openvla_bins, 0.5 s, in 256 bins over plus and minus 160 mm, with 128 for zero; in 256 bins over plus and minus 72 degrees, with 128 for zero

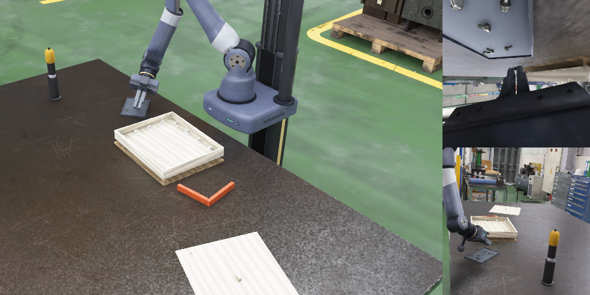R -328 -164 2129, -22 90 -37, 96 28 9, 6. Base. Camera 1062, 5 -84 -54

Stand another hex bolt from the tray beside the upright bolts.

115 135 113 148 74 135 9 128 128 128
